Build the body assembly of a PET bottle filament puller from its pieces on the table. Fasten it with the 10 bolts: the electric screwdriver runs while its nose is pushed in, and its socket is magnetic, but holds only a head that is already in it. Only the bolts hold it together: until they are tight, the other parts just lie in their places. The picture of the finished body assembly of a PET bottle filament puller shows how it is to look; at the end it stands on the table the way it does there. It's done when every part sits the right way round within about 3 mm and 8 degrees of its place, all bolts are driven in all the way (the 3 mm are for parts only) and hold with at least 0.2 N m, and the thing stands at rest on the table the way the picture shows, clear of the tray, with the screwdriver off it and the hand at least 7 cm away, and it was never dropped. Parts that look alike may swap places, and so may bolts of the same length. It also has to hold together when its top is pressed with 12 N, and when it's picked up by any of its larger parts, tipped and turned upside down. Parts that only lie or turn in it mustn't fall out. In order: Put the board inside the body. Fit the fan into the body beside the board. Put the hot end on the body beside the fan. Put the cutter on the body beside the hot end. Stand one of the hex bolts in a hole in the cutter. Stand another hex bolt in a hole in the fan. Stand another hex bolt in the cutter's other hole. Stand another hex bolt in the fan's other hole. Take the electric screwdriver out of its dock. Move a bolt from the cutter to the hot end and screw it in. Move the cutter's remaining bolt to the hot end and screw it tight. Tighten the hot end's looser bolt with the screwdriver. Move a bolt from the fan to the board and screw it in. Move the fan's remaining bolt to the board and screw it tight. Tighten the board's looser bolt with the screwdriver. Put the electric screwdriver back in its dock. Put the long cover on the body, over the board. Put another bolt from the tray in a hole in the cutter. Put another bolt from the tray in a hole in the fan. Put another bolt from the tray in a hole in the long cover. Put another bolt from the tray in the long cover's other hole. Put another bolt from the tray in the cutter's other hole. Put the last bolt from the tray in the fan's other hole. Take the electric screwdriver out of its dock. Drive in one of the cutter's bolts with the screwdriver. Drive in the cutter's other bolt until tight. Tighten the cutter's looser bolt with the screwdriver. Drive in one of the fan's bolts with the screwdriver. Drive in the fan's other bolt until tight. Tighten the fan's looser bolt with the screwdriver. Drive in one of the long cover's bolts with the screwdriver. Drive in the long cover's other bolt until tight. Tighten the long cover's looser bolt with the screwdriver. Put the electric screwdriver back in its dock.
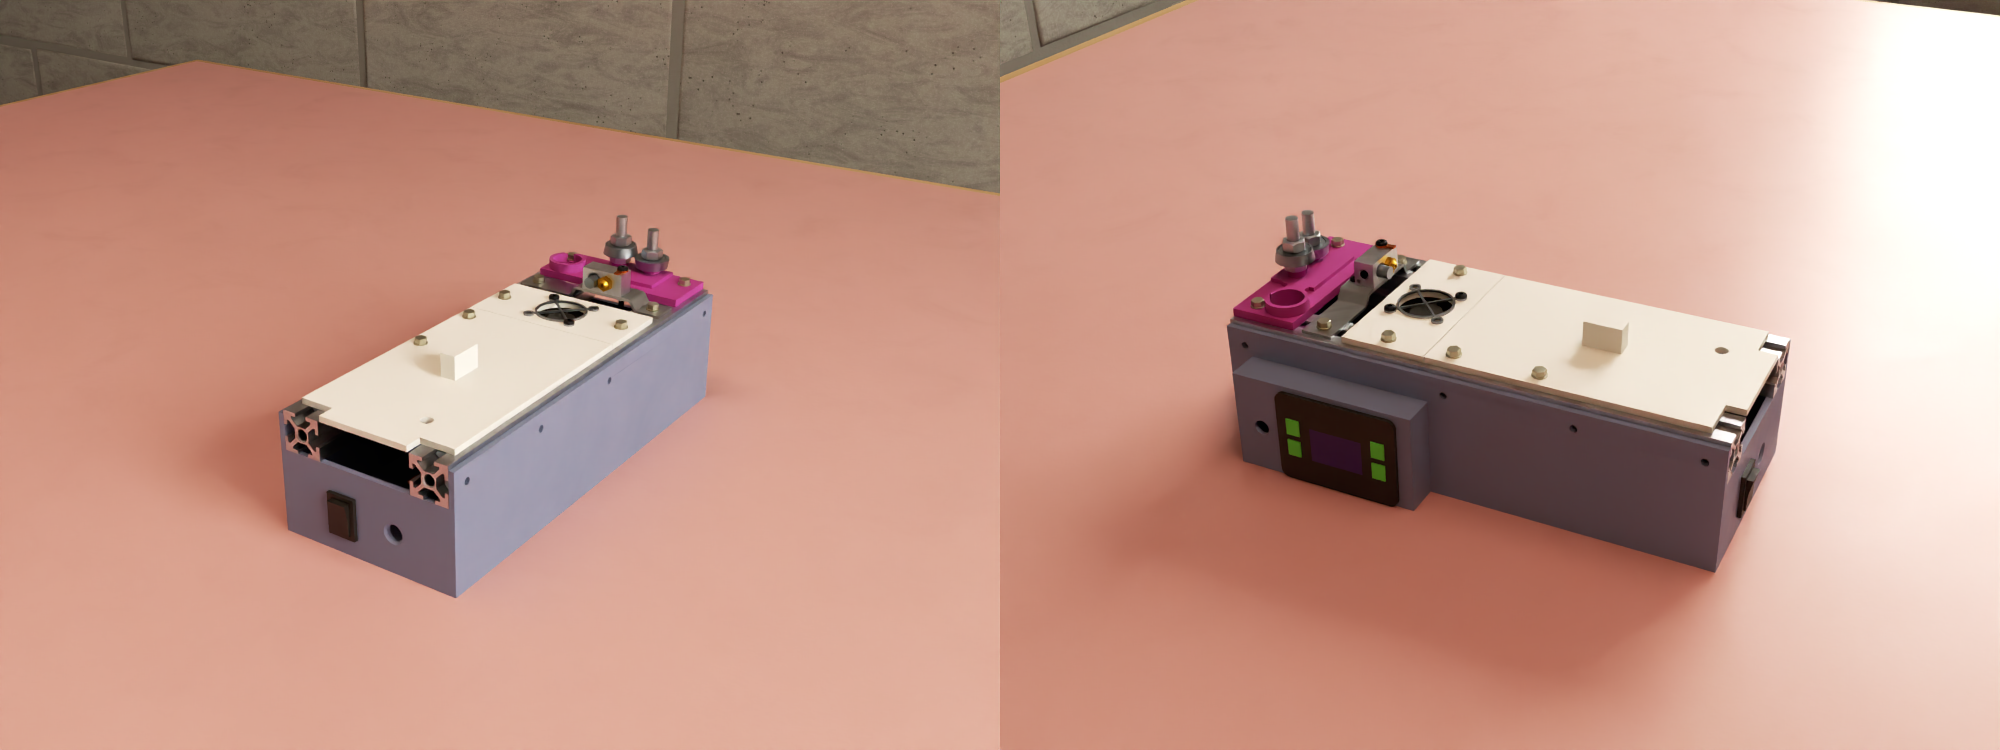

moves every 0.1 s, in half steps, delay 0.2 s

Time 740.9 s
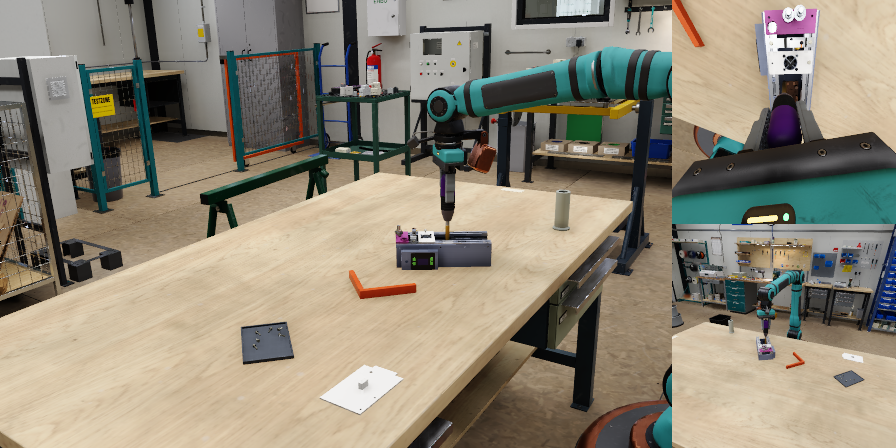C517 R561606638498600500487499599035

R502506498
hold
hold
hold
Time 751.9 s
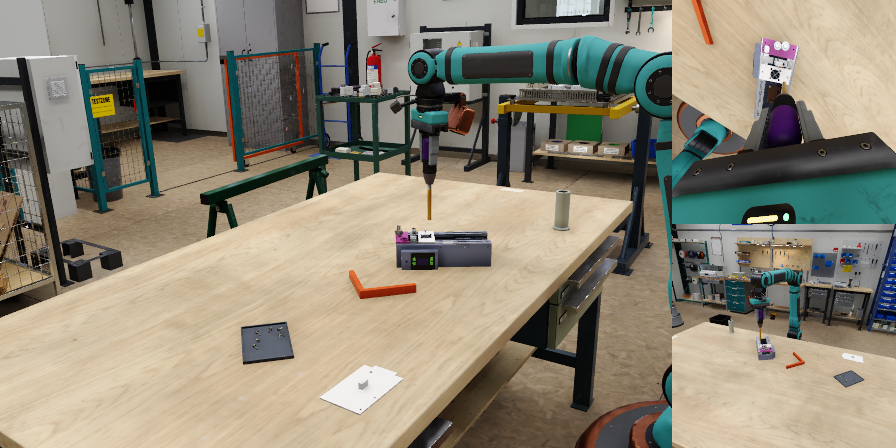C517 R550586650498600500464500593035

hold
R501498498
hold
hold
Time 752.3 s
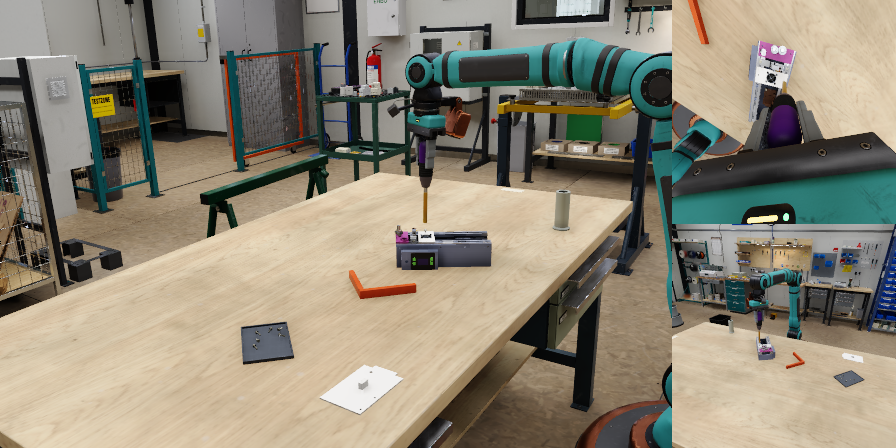C517 R549588651497600500461499592035

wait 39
R501498498
R502508496
R504518495
R504520495
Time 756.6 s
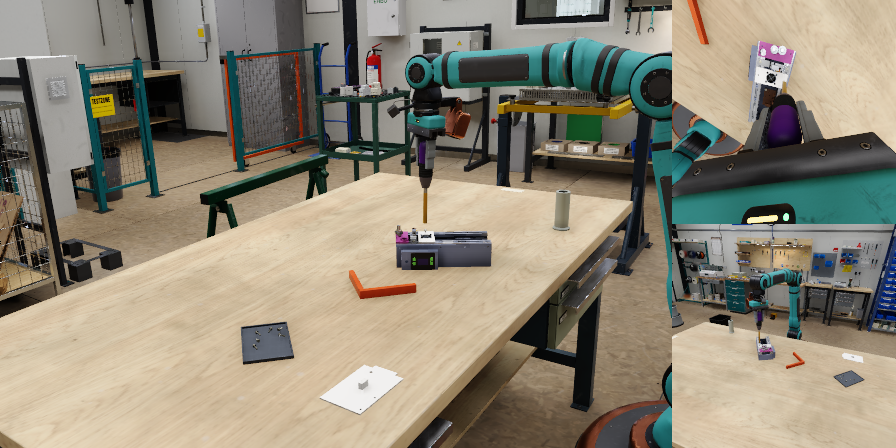C517 R549588651497600500461499592035

R503514497
R501508498
R501504498
hold
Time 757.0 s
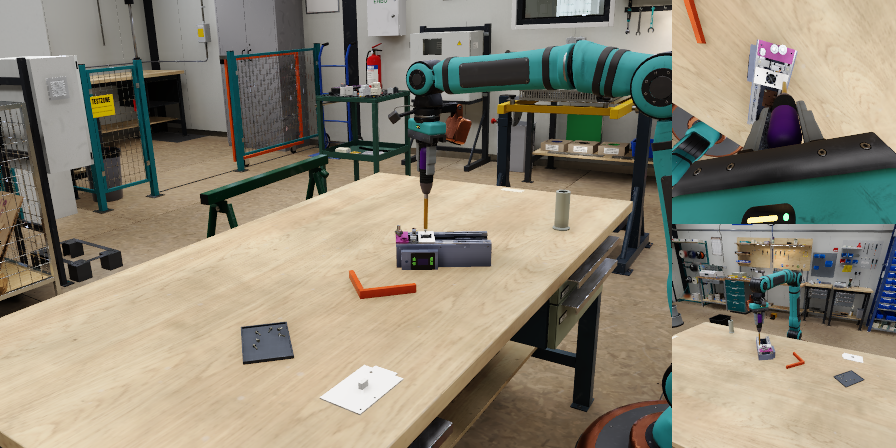C517 R550592651497600500461499592035

hold
hold
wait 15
R503498499500476500500
R503498499498440499500
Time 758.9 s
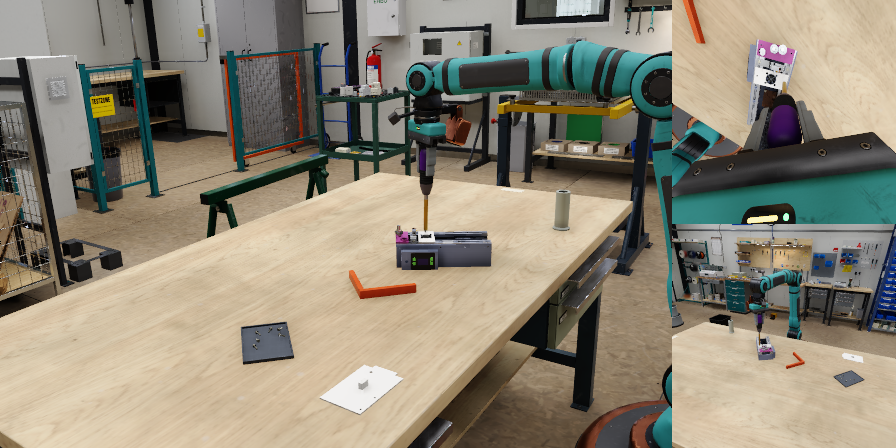C517 R549593651497600500461499592035

R503498499499410497500
R503498499499398497500
R501498498498396499500
R501498499499394499500
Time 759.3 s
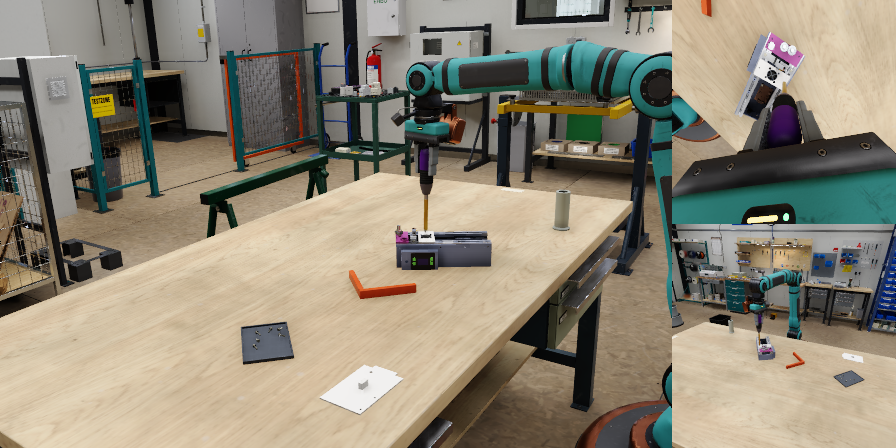C517 R550593651498600499431499573035

R502498499499394498500
R502498499500394500500
R501498498498394501500
R500498498498394500500
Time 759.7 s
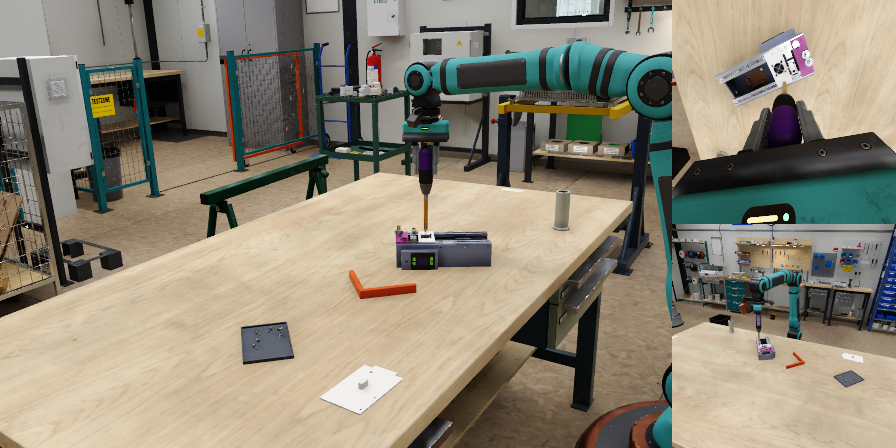C517 R550593651499600498401499517035

R500498498498394500500
R500498498498396500500
R501498498498420499500
hold
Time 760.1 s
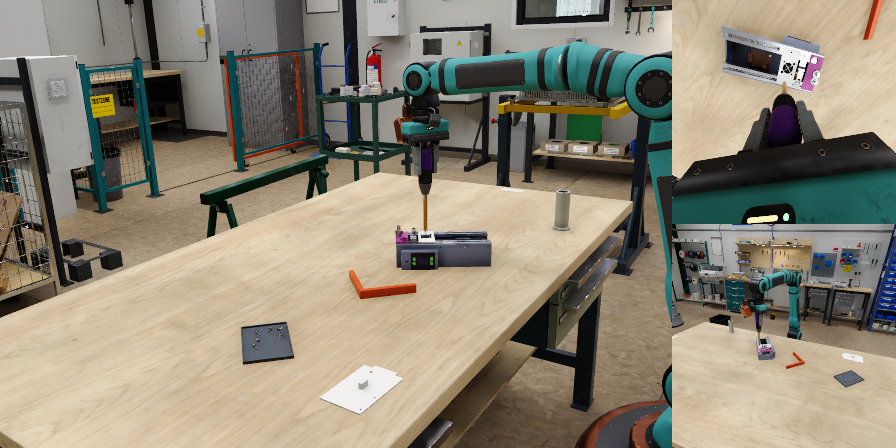C517 R549593651500600498411499455035

R501498498500484500500
hold
hold
hold
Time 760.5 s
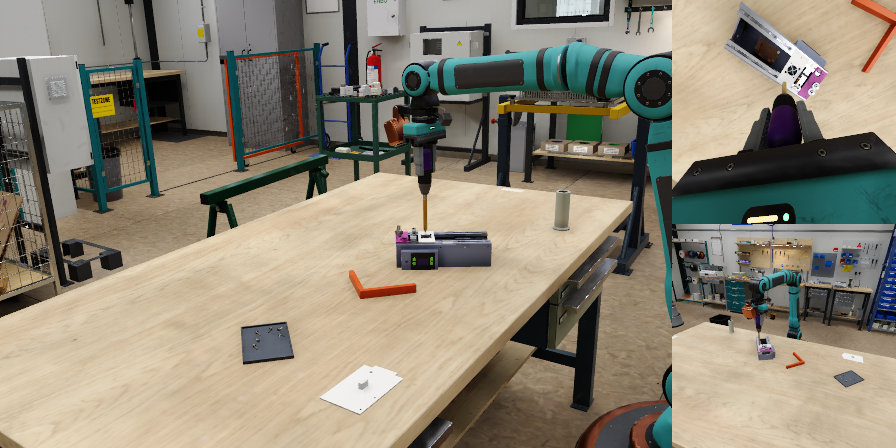C517 R549593651501600498427499432035

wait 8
R500494497
R500488497
R501476496501500501500
R503464494503500503500
R505466494
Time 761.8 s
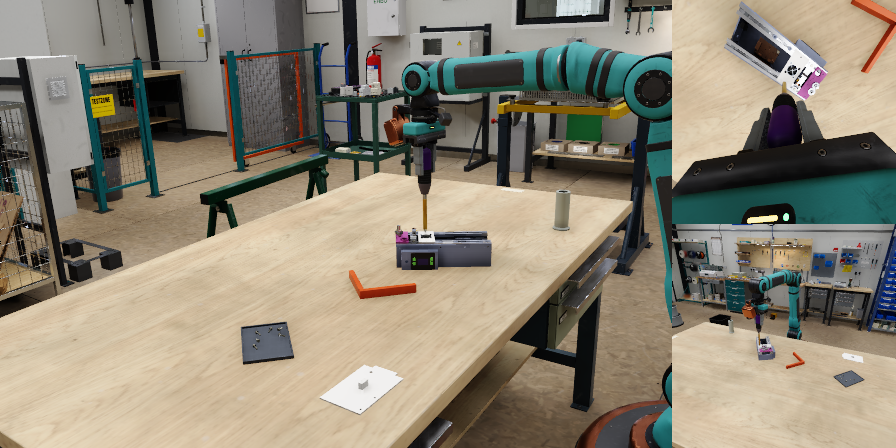C517 R549592651501600498427499432035

hold
hold
hold
R500496497
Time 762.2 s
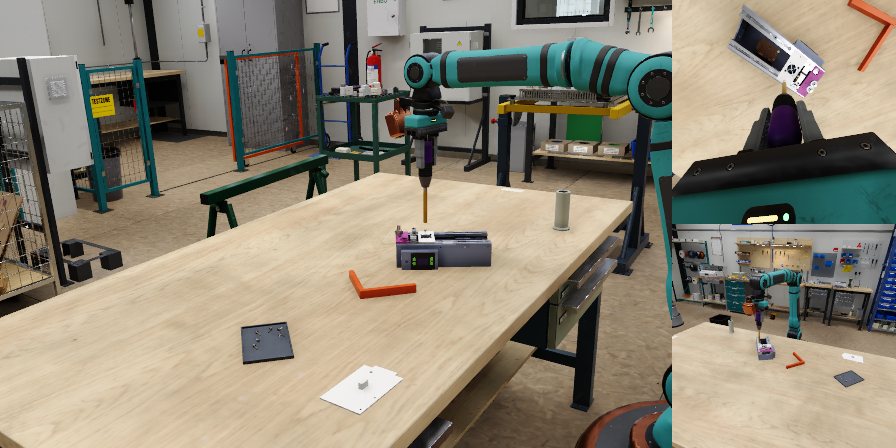C517 R550588650500600499427499432035

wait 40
R501500499
R501508496
R501514496
R501514496
